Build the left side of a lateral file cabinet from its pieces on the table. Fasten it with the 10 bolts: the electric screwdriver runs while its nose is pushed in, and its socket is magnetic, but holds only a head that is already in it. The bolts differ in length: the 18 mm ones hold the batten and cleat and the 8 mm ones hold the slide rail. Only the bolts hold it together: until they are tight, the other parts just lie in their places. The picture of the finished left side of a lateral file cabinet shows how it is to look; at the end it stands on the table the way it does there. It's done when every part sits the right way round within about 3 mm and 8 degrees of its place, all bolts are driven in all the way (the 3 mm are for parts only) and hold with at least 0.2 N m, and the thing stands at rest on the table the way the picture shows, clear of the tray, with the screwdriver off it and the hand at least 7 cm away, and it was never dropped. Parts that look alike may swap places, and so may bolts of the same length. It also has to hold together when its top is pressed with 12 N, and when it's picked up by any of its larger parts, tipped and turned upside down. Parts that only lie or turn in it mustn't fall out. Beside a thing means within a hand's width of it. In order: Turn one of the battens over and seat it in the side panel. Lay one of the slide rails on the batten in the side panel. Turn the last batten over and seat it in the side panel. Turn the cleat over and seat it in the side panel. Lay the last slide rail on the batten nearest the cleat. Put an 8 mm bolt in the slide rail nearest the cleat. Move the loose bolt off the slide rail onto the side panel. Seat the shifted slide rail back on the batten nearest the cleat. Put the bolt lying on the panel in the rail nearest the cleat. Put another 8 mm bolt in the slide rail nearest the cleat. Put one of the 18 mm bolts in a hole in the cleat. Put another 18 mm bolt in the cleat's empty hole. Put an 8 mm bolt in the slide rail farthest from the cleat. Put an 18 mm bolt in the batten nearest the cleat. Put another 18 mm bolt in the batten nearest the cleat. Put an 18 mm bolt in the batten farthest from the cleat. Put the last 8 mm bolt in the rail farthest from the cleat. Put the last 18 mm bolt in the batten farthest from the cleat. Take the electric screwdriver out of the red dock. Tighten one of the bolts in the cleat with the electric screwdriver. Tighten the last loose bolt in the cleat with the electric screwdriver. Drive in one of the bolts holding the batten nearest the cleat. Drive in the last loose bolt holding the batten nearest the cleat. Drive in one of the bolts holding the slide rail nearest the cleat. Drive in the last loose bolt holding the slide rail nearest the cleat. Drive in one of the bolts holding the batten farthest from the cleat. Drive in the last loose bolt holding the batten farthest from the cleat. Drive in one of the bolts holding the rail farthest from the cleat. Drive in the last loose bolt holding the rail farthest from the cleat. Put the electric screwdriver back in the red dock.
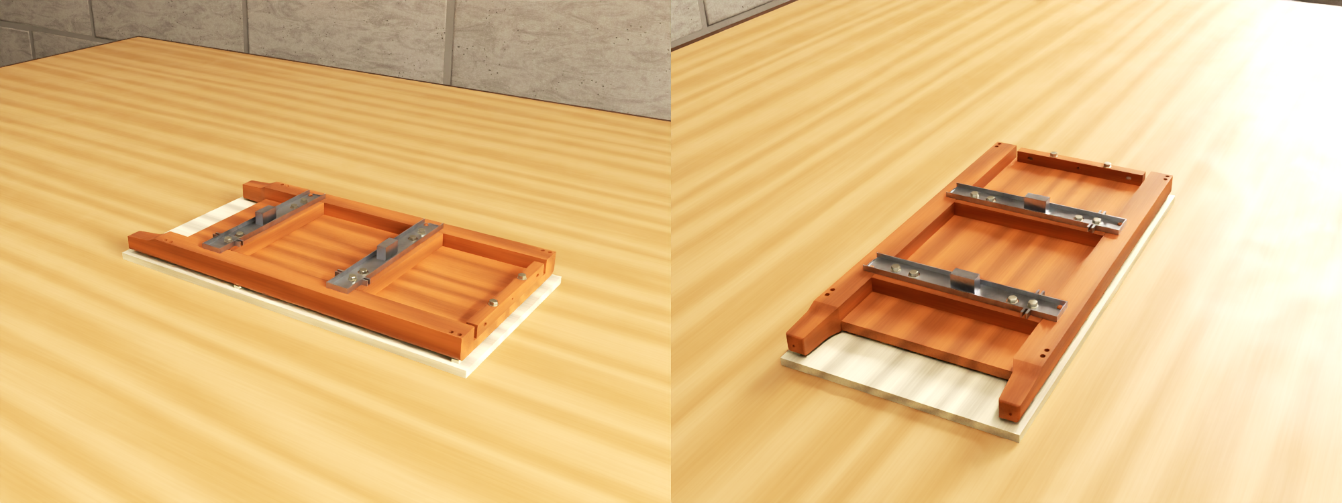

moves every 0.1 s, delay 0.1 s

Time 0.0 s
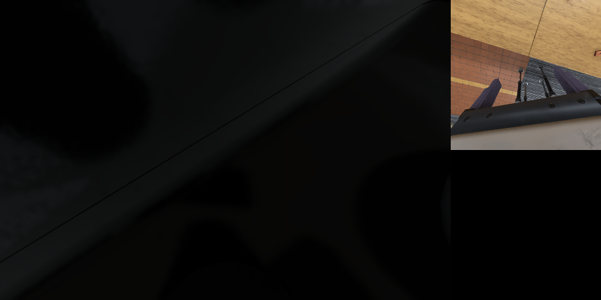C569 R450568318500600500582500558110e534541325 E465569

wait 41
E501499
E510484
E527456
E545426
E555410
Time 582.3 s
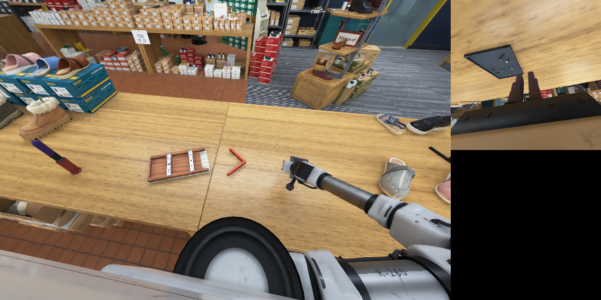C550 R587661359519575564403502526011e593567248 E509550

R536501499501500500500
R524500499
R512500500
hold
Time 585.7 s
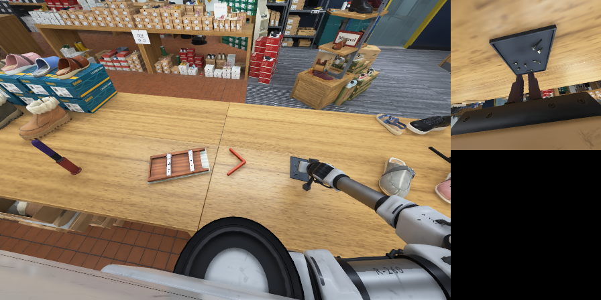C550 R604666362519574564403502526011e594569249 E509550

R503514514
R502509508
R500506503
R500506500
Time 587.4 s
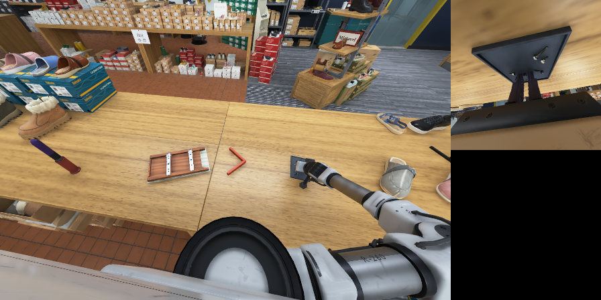C550 R605672367519574565403502526006e594576256 E509550

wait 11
R500500500
R500498500
R500494500
R495485500499499499500
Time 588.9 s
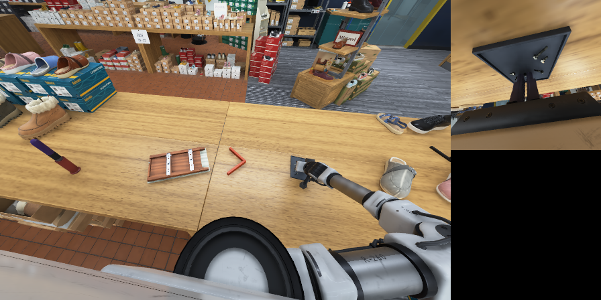C550 R605672367519574565403502526006e594575255 E509550

R489477500498498497500
R478472499497496495500
R469471498496494492500e497472502
R459476498495492490500
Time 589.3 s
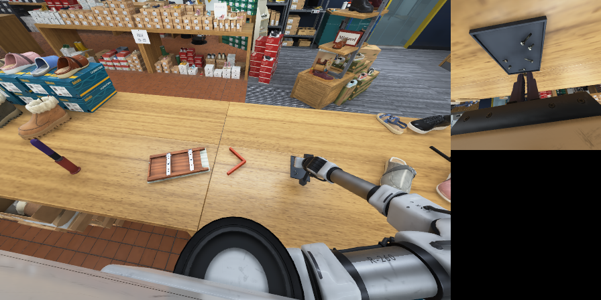C550 R599662367520575563403508522006e593568255 E509550

R452483499493491489500e495478515
R447491499492490488500
R446494498492489487500e493484528
R446497497492489488500e493492530
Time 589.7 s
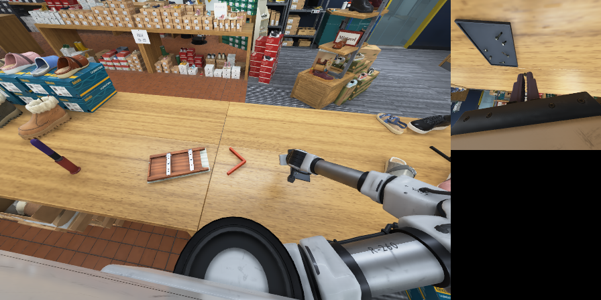C551 R580657365524577559403525506006e594561259 E509550

R446499497492489488500e494502530
R445500497491489488500
R445498497491489488500
R443497497491489488500
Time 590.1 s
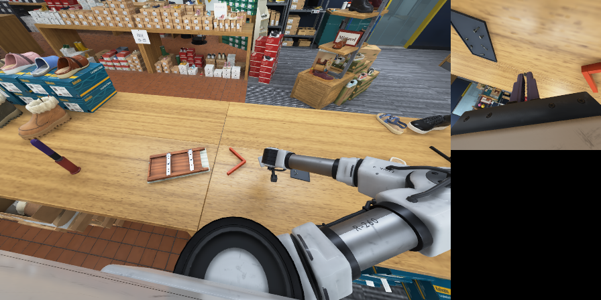C550 R557655365529579554410542489006e589558273 E509550

R442497496491489488500e474491553
R443498496490489488500
R445498496490489489500
R445498496490489489500
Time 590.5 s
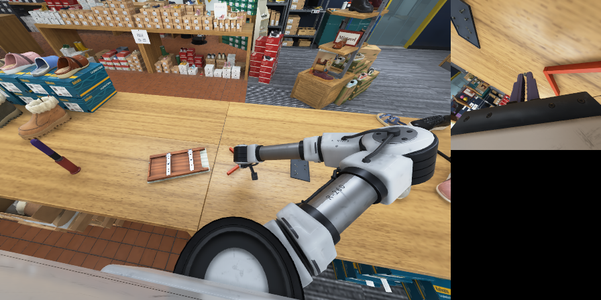C550 R534653363535580549421553469006e579555293 E509550

R445499496490489489500
R444499497489488489500
R445499498489488490500
R445500497489489490500e449502539
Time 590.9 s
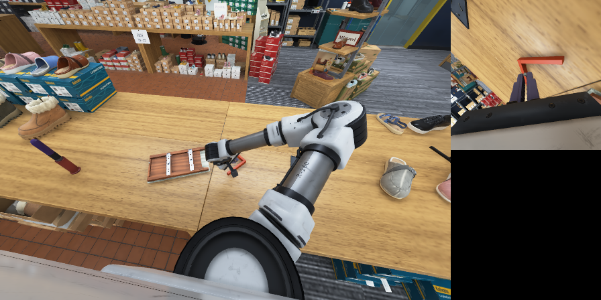C550 R511653362540581543437558449006e563555313 E509550

R445501496489489490500
R444502496489489490500
R445502496489488491500
R446503496489488491500
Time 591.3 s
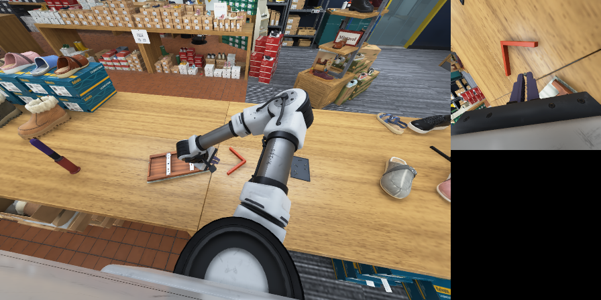C551 R490654357545581538456557430006e543558326 E509550

R447502497489489491500
R445502497488489491500e442507515
R444500498488488492500
R443500498488488492500
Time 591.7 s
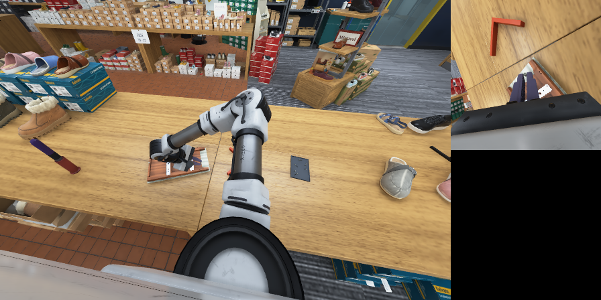C551 R467655356550581532476549416006e520562334 E509550

R443502497488489492500
R444503497488489492500
R445503497487489493500
R445502497487489493500
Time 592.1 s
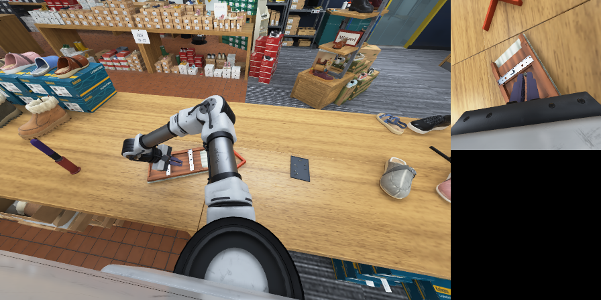C550 R443655358555579526494535406006e494567338 E509550

R445502497487488493500
R445503496487488494500
R445504495488489494500
R447509495488490494500
